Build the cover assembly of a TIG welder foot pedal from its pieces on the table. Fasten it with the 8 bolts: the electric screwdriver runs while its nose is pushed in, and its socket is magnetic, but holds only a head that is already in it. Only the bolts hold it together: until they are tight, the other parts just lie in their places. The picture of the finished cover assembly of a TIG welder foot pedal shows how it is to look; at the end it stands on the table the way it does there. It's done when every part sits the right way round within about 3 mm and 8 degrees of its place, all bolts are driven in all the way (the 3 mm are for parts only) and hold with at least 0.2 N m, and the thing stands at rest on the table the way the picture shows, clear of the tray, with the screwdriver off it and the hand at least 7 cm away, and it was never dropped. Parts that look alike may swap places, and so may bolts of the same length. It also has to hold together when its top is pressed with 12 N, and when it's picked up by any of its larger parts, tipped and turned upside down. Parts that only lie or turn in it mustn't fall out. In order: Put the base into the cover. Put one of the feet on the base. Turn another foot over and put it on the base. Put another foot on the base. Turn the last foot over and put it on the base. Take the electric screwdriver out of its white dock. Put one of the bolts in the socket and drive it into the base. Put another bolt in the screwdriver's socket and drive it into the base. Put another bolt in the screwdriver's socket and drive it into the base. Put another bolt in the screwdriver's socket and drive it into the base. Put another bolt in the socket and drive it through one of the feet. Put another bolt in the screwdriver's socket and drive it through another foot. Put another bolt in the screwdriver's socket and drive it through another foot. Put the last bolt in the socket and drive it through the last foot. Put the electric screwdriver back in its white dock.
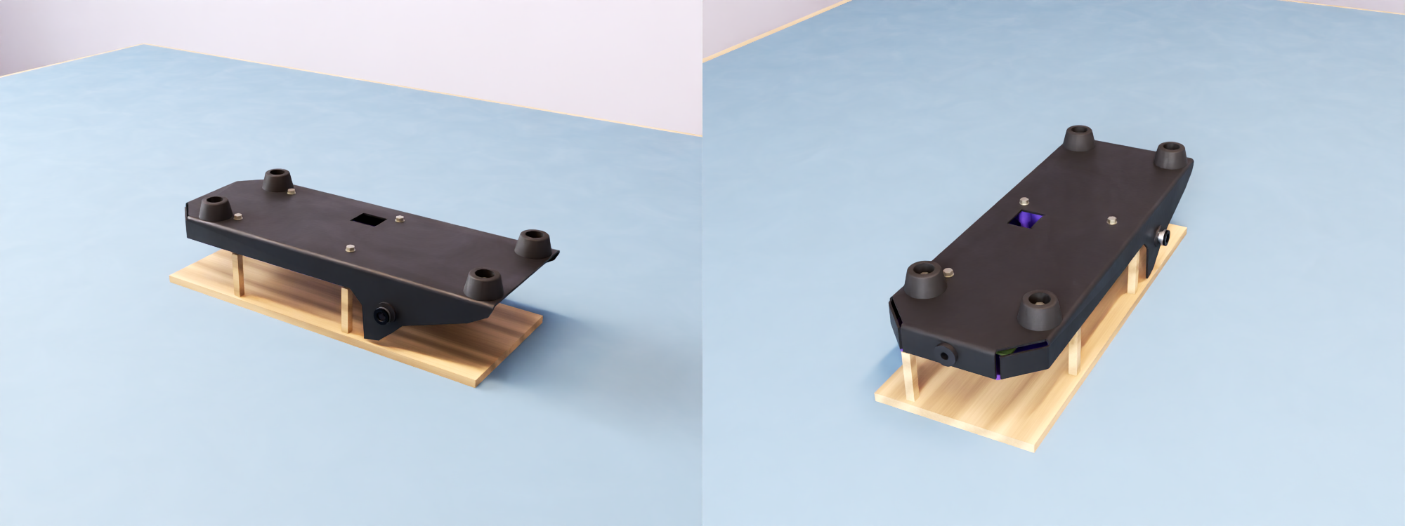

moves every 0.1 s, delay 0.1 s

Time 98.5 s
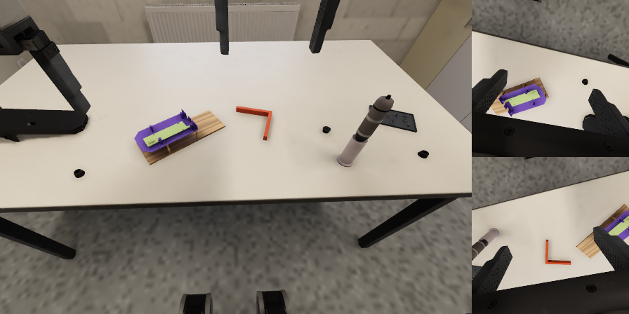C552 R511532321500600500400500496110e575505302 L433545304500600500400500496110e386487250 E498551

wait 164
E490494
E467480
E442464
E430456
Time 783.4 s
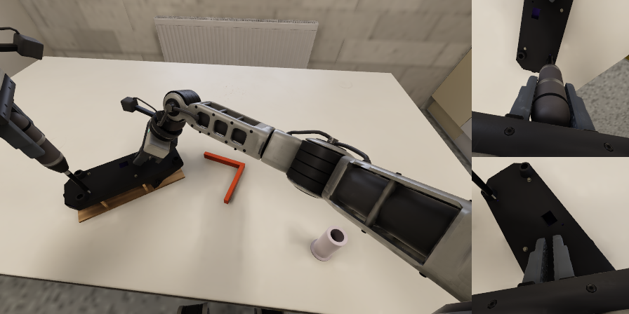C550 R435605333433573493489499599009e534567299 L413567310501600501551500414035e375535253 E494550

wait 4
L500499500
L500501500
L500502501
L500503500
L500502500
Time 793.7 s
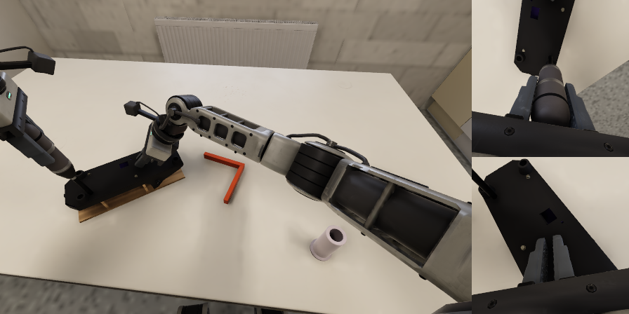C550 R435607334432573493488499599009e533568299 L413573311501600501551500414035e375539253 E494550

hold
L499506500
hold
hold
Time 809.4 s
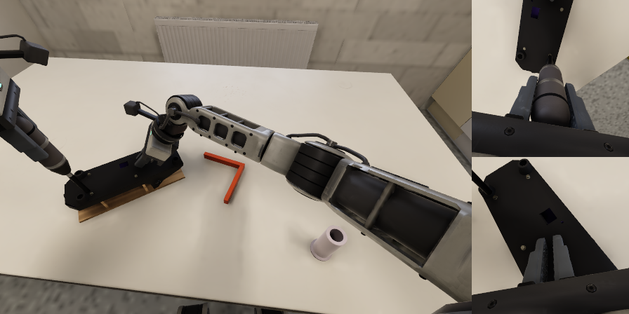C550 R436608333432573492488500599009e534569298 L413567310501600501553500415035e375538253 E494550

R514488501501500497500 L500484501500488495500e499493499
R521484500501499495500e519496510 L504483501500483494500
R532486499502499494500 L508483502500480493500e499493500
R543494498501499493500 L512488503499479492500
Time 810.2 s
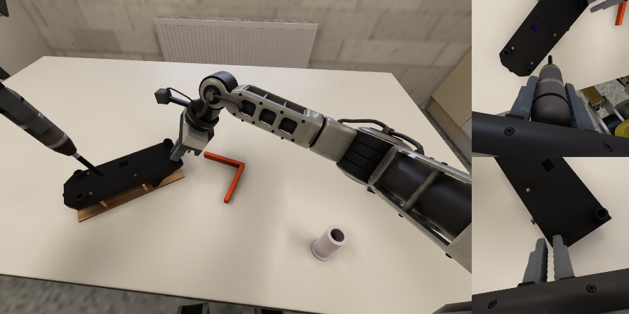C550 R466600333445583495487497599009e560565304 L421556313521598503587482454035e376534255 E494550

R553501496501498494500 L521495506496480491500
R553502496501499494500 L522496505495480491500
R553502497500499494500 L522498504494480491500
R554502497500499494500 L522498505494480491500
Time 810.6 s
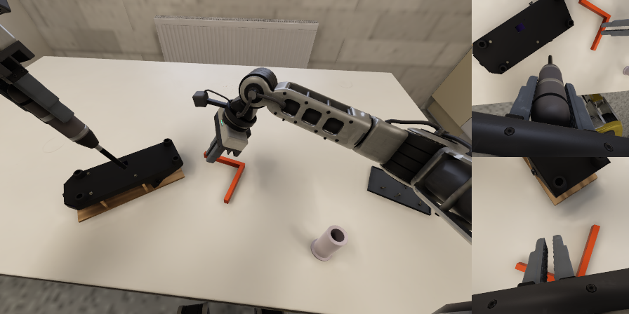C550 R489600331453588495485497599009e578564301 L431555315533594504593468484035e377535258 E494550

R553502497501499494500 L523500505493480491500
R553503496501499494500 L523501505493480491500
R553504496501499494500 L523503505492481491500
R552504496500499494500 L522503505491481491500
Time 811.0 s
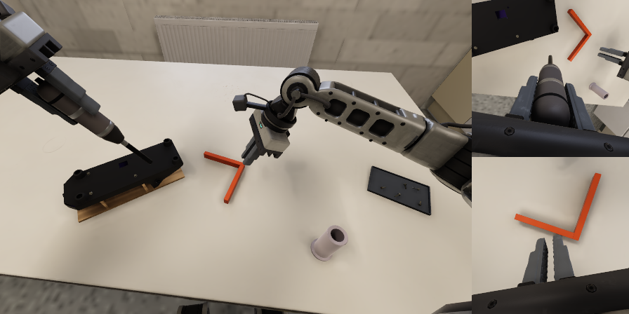C550 R512601330460592497484497599009e594561294 L440555317544590506589456515035e378536261 E494550

R552504497500499495500 L522504505491481491500
R552505497501499495500 L522506504491482490500
R552505497501499494500 L521509504490482490500
R552505497501499494500 L520510504489482491500
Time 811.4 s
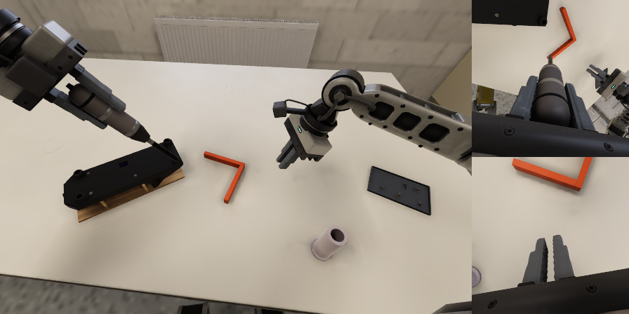C550 R537603328469595497482497598009e607556284 L451559320555583507571449548035e379539262 E494550

R552505497500499494500 L517512503490484492500
R553505498500499494500 L512512501492487492500
R553504498501499494500 L508511501494491494500
R553505496501499494500 L507510501
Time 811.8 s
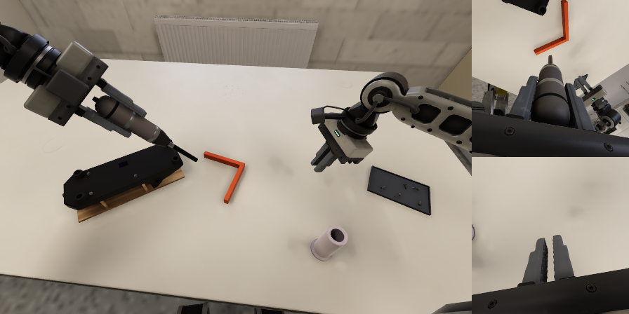C550 R559605327477597498480497598009e617550274 L456564320562578508557449565035e380542262 E494550

R552507496501499494500 L505506501499499499500
R552508496501499494500 L502502500
R552509496501499494500
R552510496500499493500
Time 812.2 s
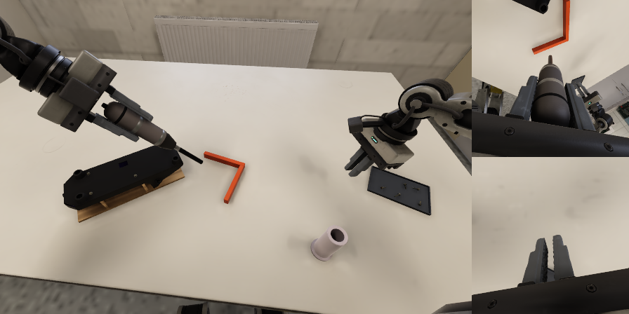C550 R579608325484599499478497598009e623543264 L457566321562578508556449565035e380543262 E494550

R551511497500499493500
R549512497501499492500
R541514498501499492500
R531515498501499493500
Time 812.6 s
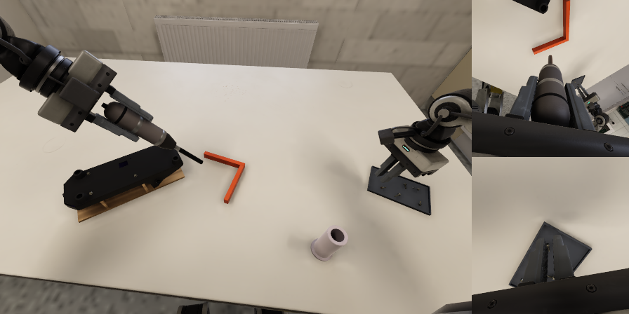C550 R599613324495600499477499597009e626540259 L457566321562578508556449565035e380543262 E494550

R518515499501499495500
R507514499
R501510500500500499500
R500504500
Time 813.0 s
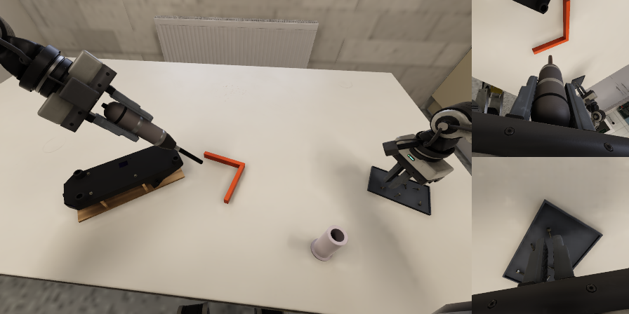C550 R604619324499600500476500597009e626541259 L457566321562578508556449565035e380543262 E494550

hold
hold
R500500500
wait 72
R500501500
R501505500
R501508500
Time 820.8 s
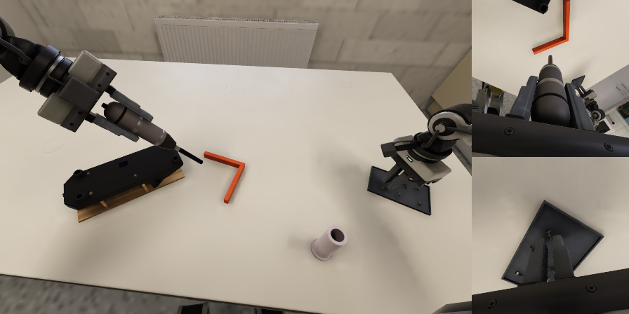C550 R604620324500600500476500597009e626541259 L457566321562578508556449565035e380543262 E494550

R500510500
R500509500
hold
R500502500
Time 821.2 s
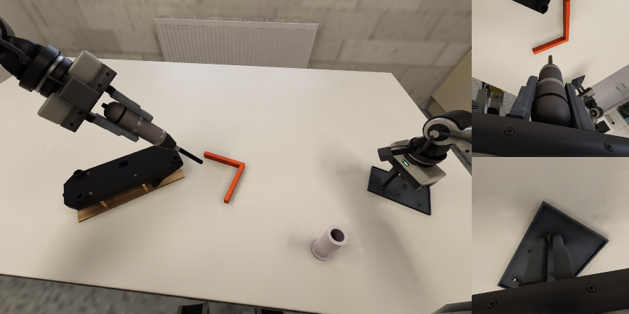C550 R604623324500600500476500597009e625543260 L457566321562578508556449565035e380543262 E494550

hold
hold
hold
R500501500500500500497
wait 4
R500501500500500500505
R500501499500500500497
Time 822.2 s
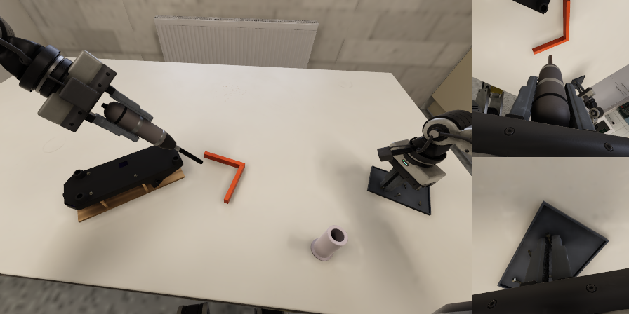C550 R604623324500600500476500597005e625543260 L457566321562578508556449565035e380543262 E494550

R500501499500500500497
hold
hold
hold
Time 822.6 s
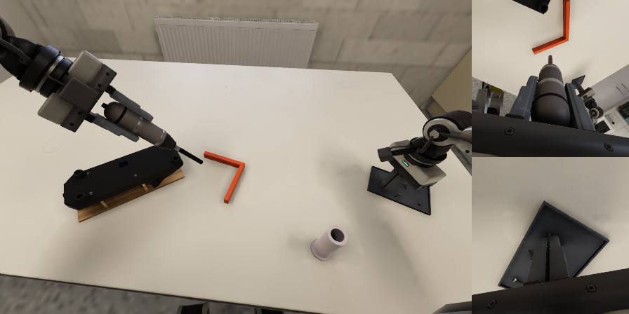C550 R604623324500600500476500597002e625543260 L457566321562578508556449565035e380543262 E494550

hold
R500501501500500500505
hold
hold
R500501500e499507498
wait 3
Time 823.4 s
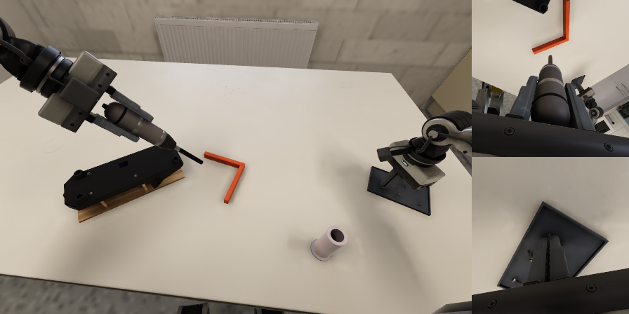C550 R604624324500600500476500597002e625545259 L457566321562578508556449565035e380543262 E494550

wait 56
R500498499500500500492
R499490500500501501500
R495483500499501503500
R483481500499501506500
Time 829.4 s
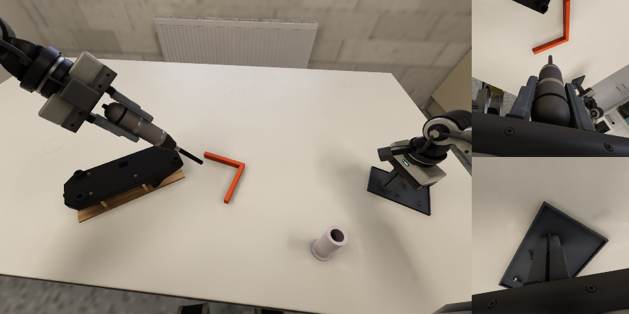C550 R603620324498600500477500597002e625543259 L457566321562578508556449565035e380543262 E494550

R469483500499501508500
R457486500499501510500
R449489499499502510500
R447492499498502510500
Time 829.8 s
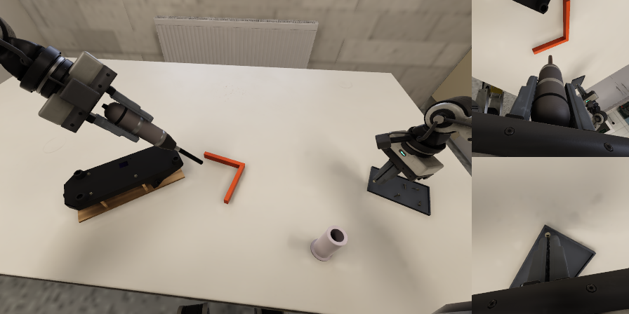C550 R589614324487599499478498598002e624545261 L457566321562578508556449565035e380543262 E494550

R446493500498501510500
R446494501499501509500
R445495500499501508500
R446496500499501508500
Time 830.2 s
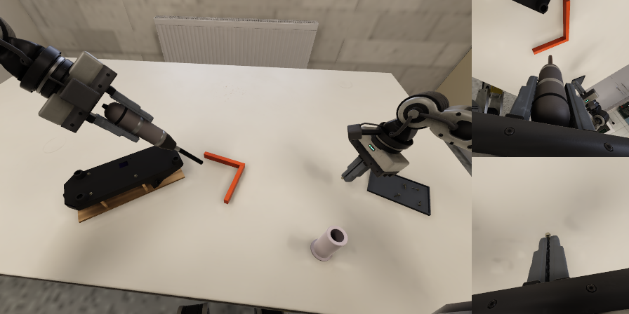C550 R566611324474596497481498598002e620552267 L457566321562578508556449565035e380543262 E494550

R446497500499501508500
R446497500499502509500
R446496500499502509500
R446495501499501508500
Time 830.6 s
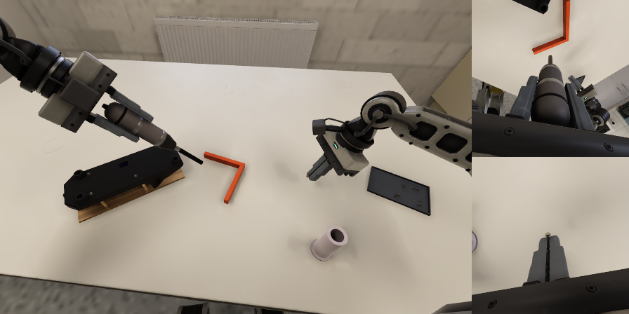C550 R543610324462592496483498599002e612560275 L457566321562578508556449565035e380543262 E494550

R446495501499501508500
R446496500498501508500e475514520
R446495500499501508500
R446494500499501509500
